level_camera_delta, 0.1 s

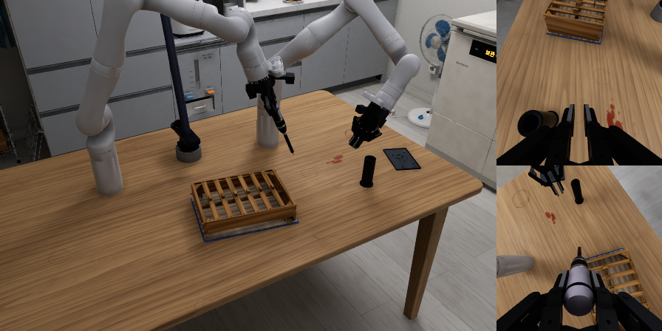R 77 638 1284, 36 92 14, 0 15 -99, 31. L 375 812 1398, -55 79 -27, -48 -4 87, 14. Camera 955, -1 55 84, 100 1 0

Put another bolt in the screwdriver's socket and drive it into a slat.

R486500506495500513490 L544514529506487493495
